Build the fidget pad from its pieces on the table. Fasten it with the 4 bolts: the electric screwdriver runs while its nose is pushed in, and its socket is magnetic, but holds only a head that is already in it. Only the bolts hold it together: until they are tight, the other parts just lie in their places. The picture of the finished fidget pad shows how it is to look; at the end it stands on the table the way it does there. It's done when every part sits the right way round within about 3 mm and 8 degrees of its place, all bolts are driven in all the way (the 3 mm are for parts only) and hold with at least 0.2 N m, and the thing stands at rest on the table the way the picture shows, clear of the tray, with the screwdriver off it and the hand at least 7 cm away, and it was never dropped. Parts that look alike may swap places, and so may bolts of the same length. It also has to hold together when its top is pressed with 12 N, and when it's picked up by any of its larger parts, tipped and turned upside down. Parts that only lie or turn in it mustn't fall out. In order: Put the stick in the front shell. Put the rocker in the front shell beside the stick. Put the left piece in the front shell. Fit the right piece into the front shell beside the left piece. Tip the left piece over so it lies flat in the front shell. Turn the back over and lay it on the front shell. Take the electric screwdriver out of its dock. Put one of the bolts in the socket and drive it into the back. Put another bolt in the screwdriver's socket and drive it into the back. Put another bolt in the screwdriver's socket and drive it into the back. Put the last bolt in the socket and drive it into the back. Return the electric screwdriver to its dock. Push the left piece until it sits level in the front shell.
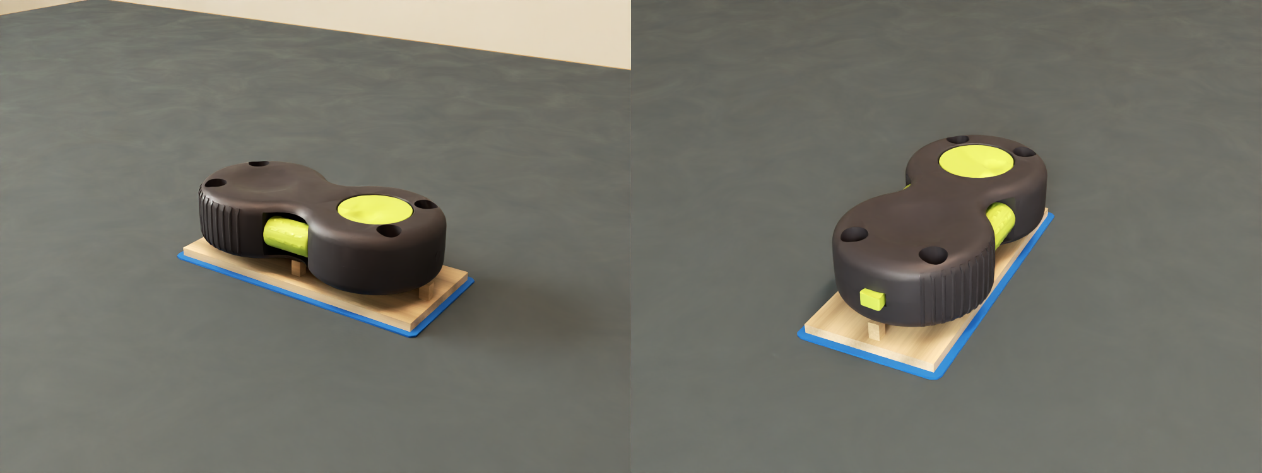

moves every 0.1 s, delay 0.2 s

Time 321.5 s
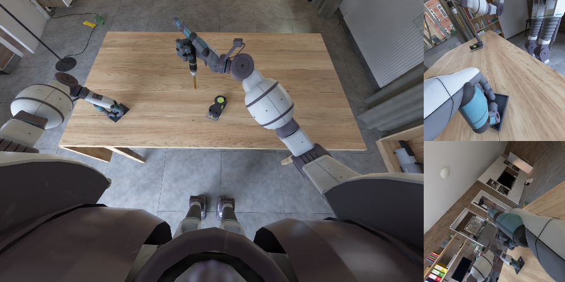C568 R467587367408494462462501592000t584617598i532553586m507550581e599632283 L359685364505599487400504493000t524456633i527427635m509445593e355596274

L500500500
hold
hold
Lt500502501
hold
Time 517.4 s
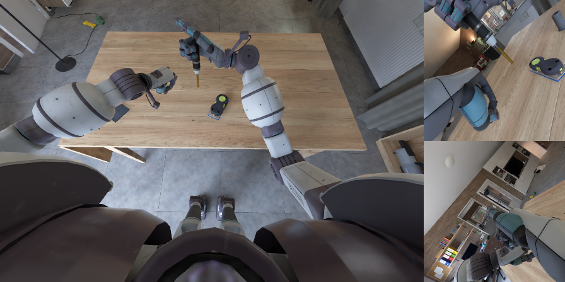C568 R472587366415495447447500585000t585617598i531551585m507550582e579641280 L449640378493593535442525422000t524450632i528435635m509444578e349589266

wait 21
L500500500500499499500
L501500500498499498500
L503501500496500496500
L505501501494501493500
L507501502491500490500
L508501503489500488500
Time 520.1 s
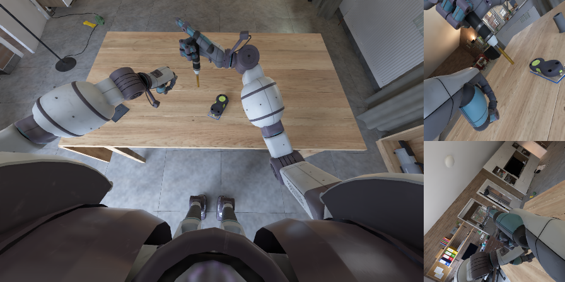C568 R472587366415495447447500585000t585617598i531551585m507550582e579641280 L450640378495594533443525421000t524450632i528435635m509444578e349589266

L509502503487500486500
L509503503487500486500
L510503503487500486500
L510504503487500486500
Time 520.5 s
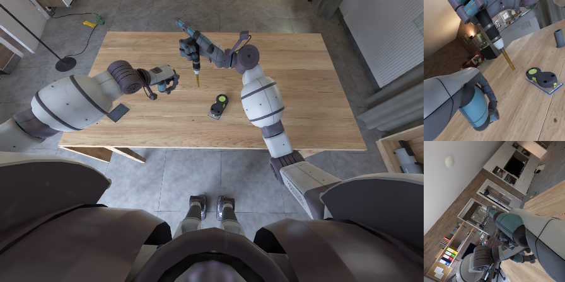C568 R472587366415495447447500585000t585617598i531551585m507550582e579641280 L454641378511598519447522418000t524450632i528435635m509444578e349588269

L510505503487500485500
L509506503487500485500
L509506502488500486500
L509506502488500486500
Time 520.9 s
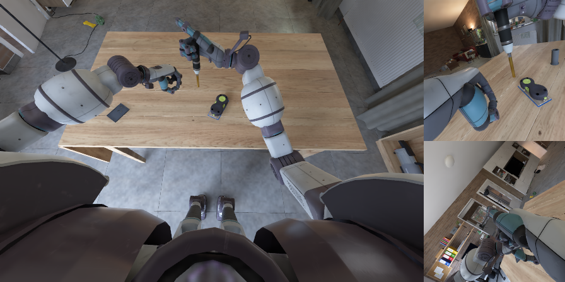C568 R472587366415495447447500585000t585617598i531551585m507550582e579641280 L459642379531595501451517415000t524450632i528435635m509444578e351588273

L510505503487500486500
L511505502487500485500
L511505501487500486500
L511506501487500486500t501498499i500502500m500501501
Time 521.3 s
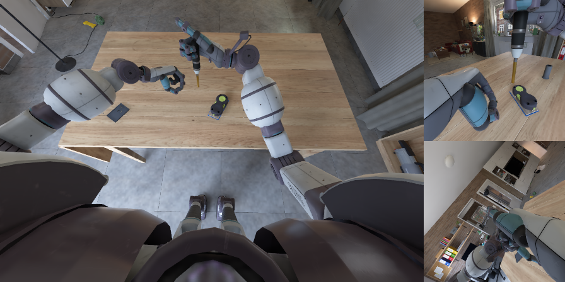C568 R472587366415495447447500585000t585617598i531551585m507550582e579641280 L464644379549586485454511412000t524450632i528435635m509444578e354592276

L510505502487500486500m500501503
L510506501487500486500e515519503
L510506501488500486500t501497498m500500503
L511506500488500486500
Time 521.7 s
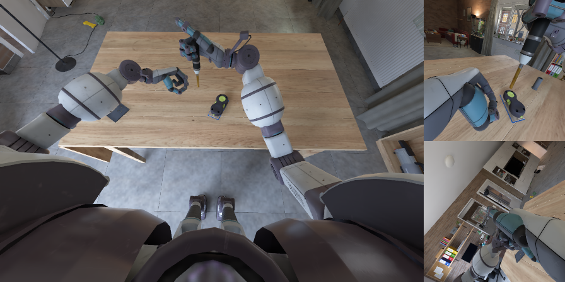C568 R472587366415495447447500585000t585617598i531551585m507550582e579641280 L469646379565570470455504411000t524450633i528435635m509445579e359599278

L512507500487500486500
L511506502487500486500
L511507502487500486500
L511507501487500486500
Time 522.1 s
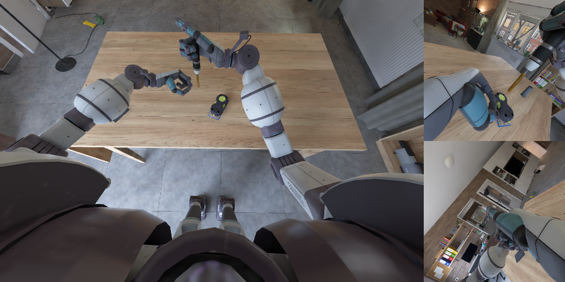C568 R472587366415495447447500585000t585617598i531551585m507550582e579641280 L474647379577549460455497411000t525451633i528435635m509445582e367607279

L512507500487500486500e522519503
L513507500487500486500
L513506501488500486500
L513505500489500488500
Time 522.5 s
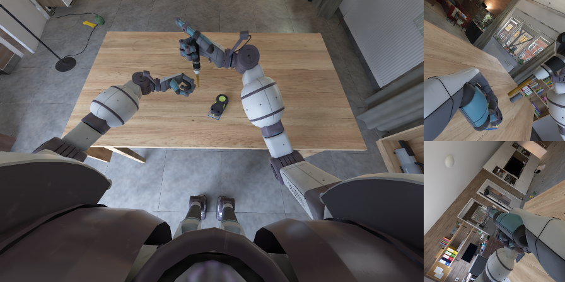C568 R472587366415495447447500585000t585617598i531551585m507550582e579641280 L478649379585525453454490412000t525451633i528435635m509445582e376616280

L513502499491500490500
L511498497494500494500
L508496497497500496500
L503495499
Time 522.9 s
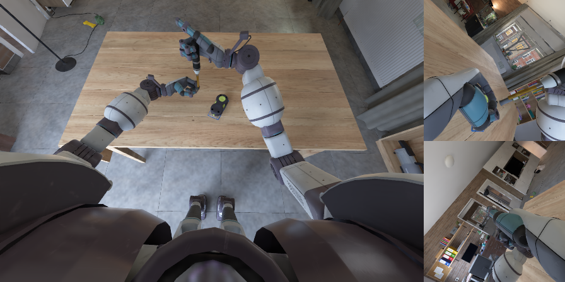C568 R472588366415495447447500585000t585617598i531551585m507550582e579641280 L484650380587502451451485414000t525451633i528435635m509445582e384623280

L502497499
hold
hold
hold
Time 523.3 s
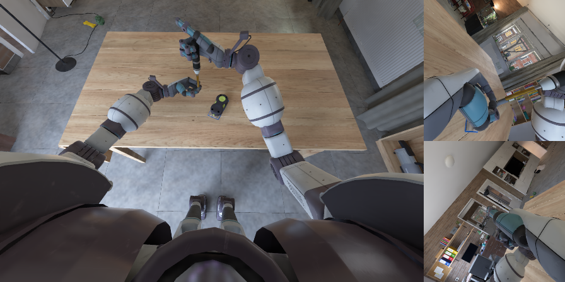C568 R472588366415495447447500585000t585617598i531551585m507550582e579641280 L486648379587498451451485414000t525451633i528435635m509445582e386624280

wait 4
Lt501497499
hold
hold
Li501502499
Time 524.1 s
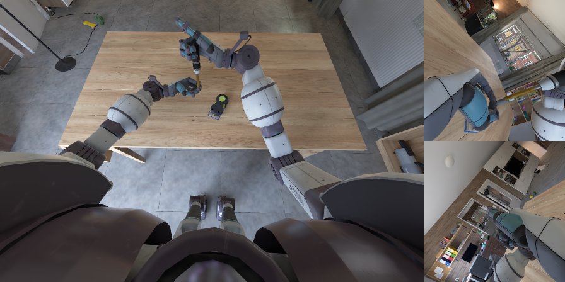C568 R472588366415495447447500585000t585617598i531551585m507550582e579641280 L486648379587498451451485414000t525450633i528435635m509445582e385624280

hold
Li500503499
hold
hold
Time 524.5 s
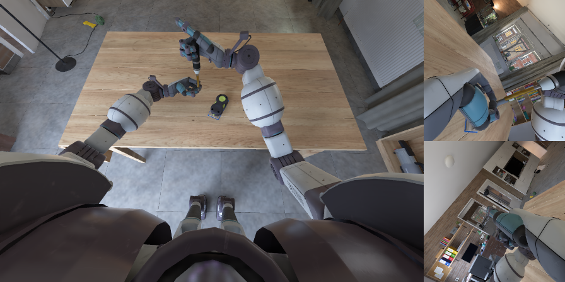C568 R472588366415495447447500585000t585617598i531551585m507550582e579641280 L486648379587498451451485414000t525450633i528435635m509445582e385624280

Lt500496498
hold
hold
hold
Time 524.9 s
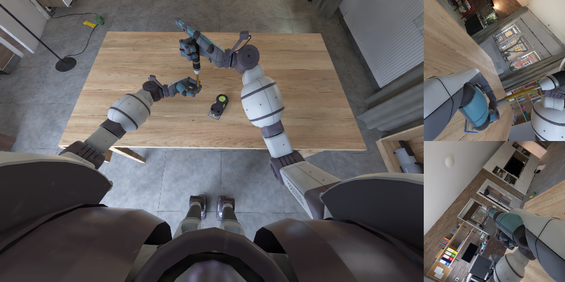C568 R472588366415495447447500585000t585617598i531551585m507550582e579641280 L486648379587498451451485414000t525450633i528435636m509445582e385624280

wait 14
L500498500502500499500
L500496500505500498500
L500494500508501495500e506505500
L500492500512501493500
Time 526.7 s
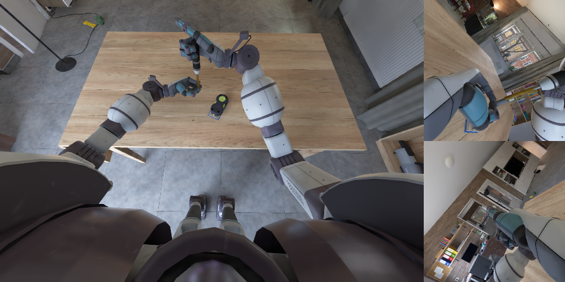C568 R472588366415495447447500585000t585617598i531551585m507550582e579641280 L486648379587498451451486414000t525450633i528435636m509445582e386624280

L500492500513501492500
L500492501511500493500
L501495500507500495500
L501496500
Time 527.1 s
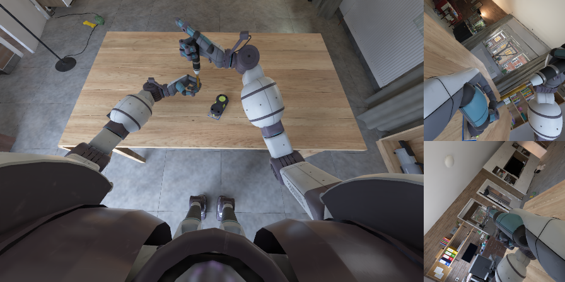C568 R472587366415495447447500585000t585617598i531551585m507550582e579641280 L486645379586499450450503414000t525450633i528435636m509445582e389627279

L501496500
L500496501
L500497500
hold
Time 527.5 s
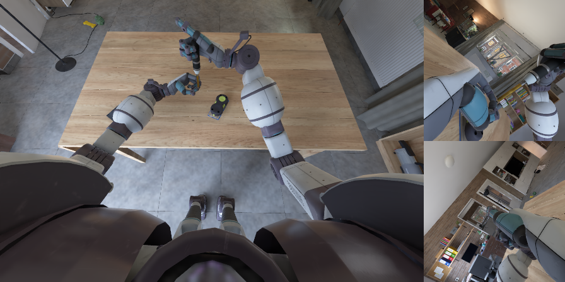C568 R472587366415495447447500585000t585617598i531551585m507550582e579641280 L486643379586498450450510414000t525450633i528435636m509445582e392629279

Rm500501495 L500498499
L501499499i501503498
L502499499
L502499500
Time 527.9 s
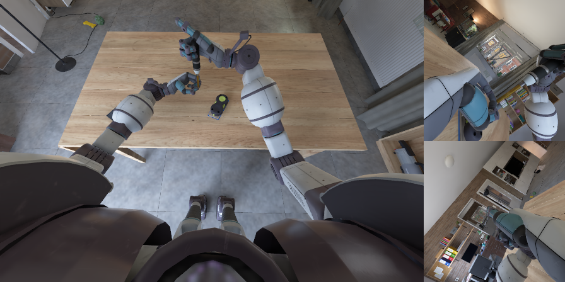C568 R472587366415495447447500585000t585617598i531551585m507550582e579641280 L486642379586498449450510414000t524450633i528435636m509445582e391628279

L501499501
R500500500501499500500 L500499502
L499499502498500501500
L499500501494500504500
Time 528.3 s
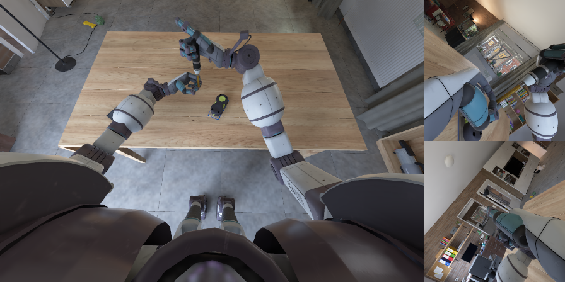C568 R472587366415495447447501585000t585617598i531551585m507550581e579641280 L487642379586498449450510414000t524450633i528435636m509445582e392629279

L499500499490500506500
L499500497489499507500
L499499497490499507500
L499499497490500506500e483486502
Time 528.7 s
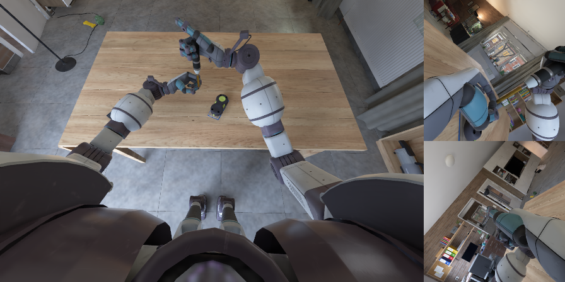C568 R472587366416496446446500584000t585617598i531551585m507550581e579640280 L486642379586498449450501414000t524450633i528435636m509445582e389626280

Ri501500496 L499499498492500504500
R500500500 L498500499
Rm500501495
Ri500500496
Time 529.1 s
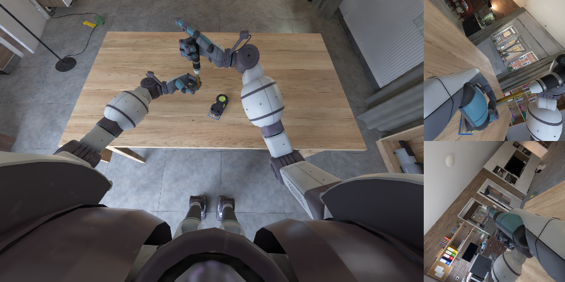C568 R472587366416495446446500584000t585617598i532551585m507550581e579640280 L486642379587497450450485414000t523449633i528435636m509445582e383622280

hold
hold
hold
Lm500500501
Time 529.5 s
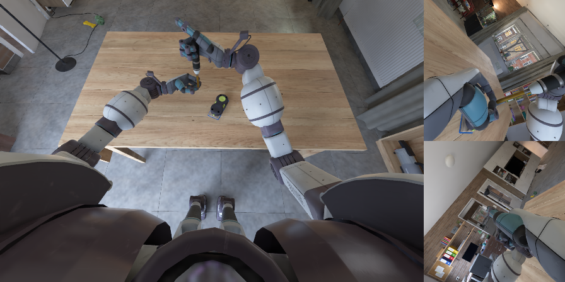C568 R472587366416495446446500584000t585617598i532551584m507549580e579641280 L486642378587497450451485414000t523449633i528435636m509445582e382622280

L500498500t502497499m500501502
L500496500m500501503
L500495500
L500496500m500500502
L500497499t503497498i501504498
Lt503496498i500505497m500500499
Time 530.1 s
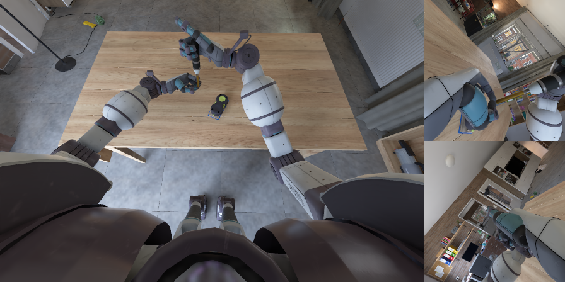C568 R472587366416495446446500584000t585617598i532551584m507549580e579640280 L486641379587498450451485414000t523449633i528435636m509446585e382621280

hold
L500498500t503495498i501506497
Lm500499498
Lt504494497i502507496
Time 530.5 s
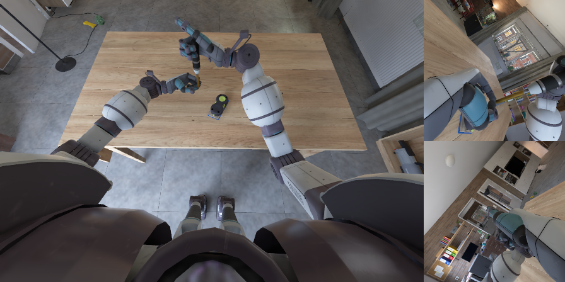C568 R472587366416496446446500584000t585617598i532551584m507549580e579640280 L486641378587497450451485414000t523449632i528435636m509446585e382621280

Lm500499498e513514491
Lt504494496i501508495m500500498
L501498499t504493496i501509495m500500498
Rm500501495 Lt502494497m500500498
L500497500t502497498i501506496m500500499
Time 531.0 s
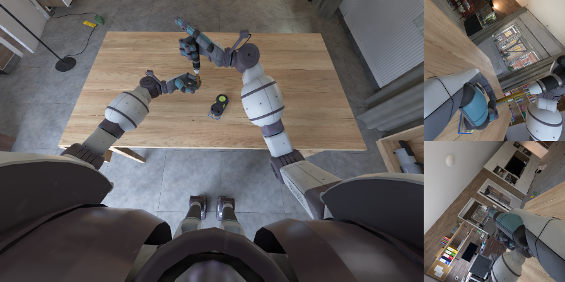C568 R472587366416496446446500584000t585617598i532551584m507549580e579640280 L486641378587497450451484415000t523448632i529435636m509445582e385625278

Lt501499499i500504497m500500501
Lm500501503
L500497500t501497499i501506497
hold
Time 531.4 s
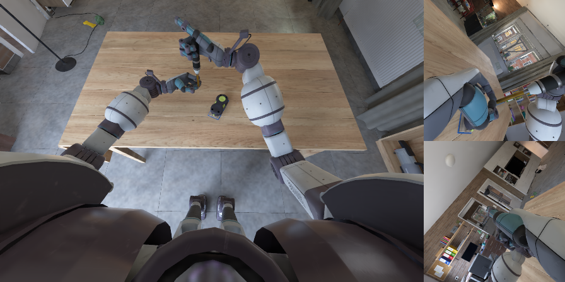C568 R472587366416496446446500584000t585617598i532550584m507549580e579640281 L486640378587497450451484415000t524448632i528435636m509445581e385625278

Li501507496
Lt501496498
Lt501495497i501508495m500499499
Li502508495e513513492
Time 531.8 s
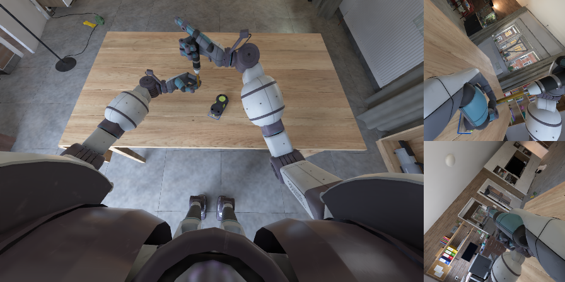C568 R472587366416496446446500584000t585617598i532550584m507549580e579640281 L486640379587497450451484414000t524448632i528435636m509446583e385625278

Lt502494497i502509495m500499498
L501502499m500500499
L500503500t502493496i502510494m500501500
L500504499t501495497i501507495m500501502
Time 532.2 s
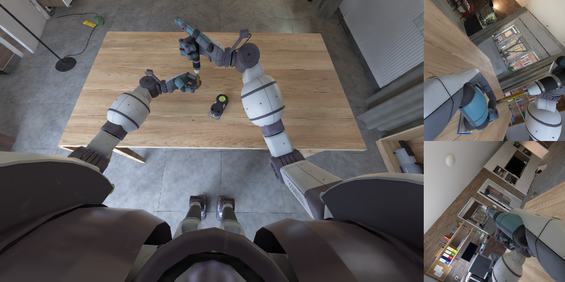C568 R472587366416496446446500584000t585617598i532550584m507549580e579640281 L486640378587497450451484414000t524448632i528435636m509445582e389628276

L500503499t501501499i500499498m500501506
Ri500500496 Lt500507501i498493500m500501509
Lt500509501i498491500m500499508
Rm500501495 Li499492500m500499505
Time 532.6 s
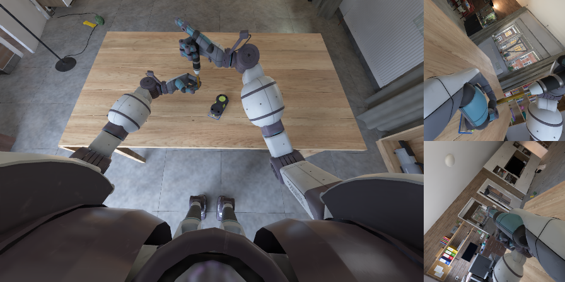C568 R472587366416496446446500584000t585617598i532550584m507548580e579640280 L486641378587497450451485414000t524448632i528435635m509446584e389629276

Li499496501
Li500500501
Li500501500
hold
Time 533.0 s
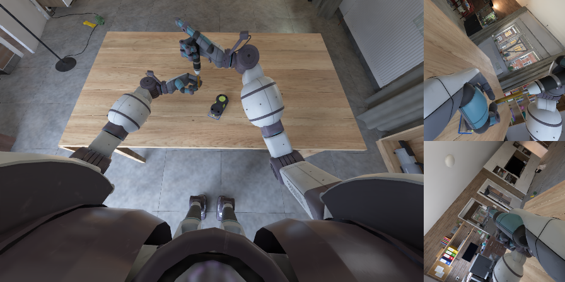C568 R472588366416495446446500584000t585617598i531550584m507548579e579641280 L486641378587497450451485414001t524457633i527426636m509445593e389629276

hold
L498501501
L495503502
L490505506
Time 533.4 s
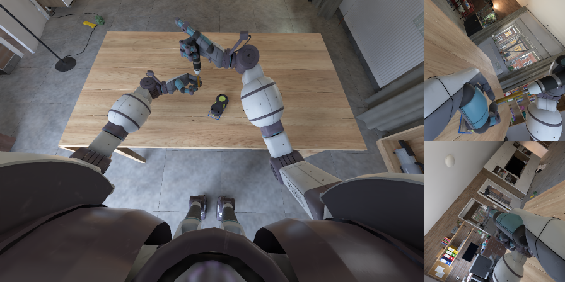C568 R472587366416495446446500584000t585617598i531550584m507548579e579641280 L486642378587498450451485414001t524457633i527427635m509445593e389629276

L485507509t500499500
L484508510
L486509507
L491506504
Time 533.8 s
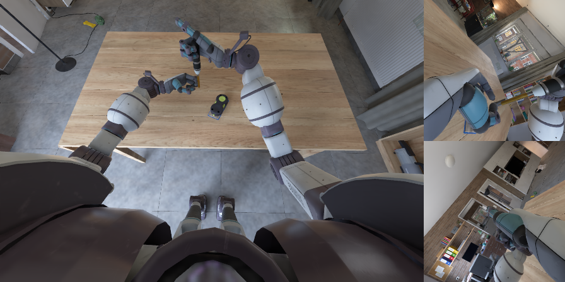C568 R472587366416495446446500584000t585617598i531550584m507548579e579641280 L481644381587497450451485414000t524457633i527427635m509445593e390628277

hold
L500500500
hold
hold
hold
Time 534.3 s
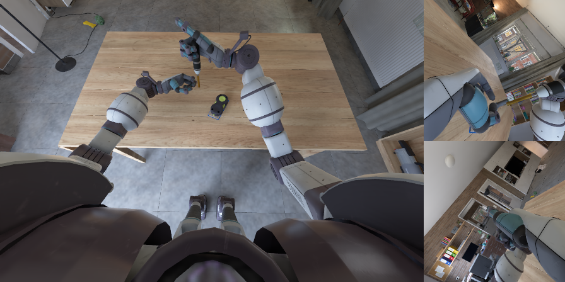C568 R472587366416495446446500584000t585617598i531550584m507548579e579641280 L478646383587497450451485414000t524456633i527427635m509445593e390628279

hold
hold
hold
hold
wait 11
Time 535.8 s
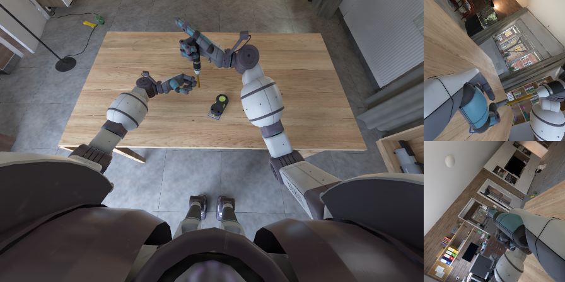C568 R472587366416495446446500584000t585617598i531550584m507548579e579641280 L478646383587498450451485414000t524456633i527427635m509445593e390628279

hold
hold
hold
hold
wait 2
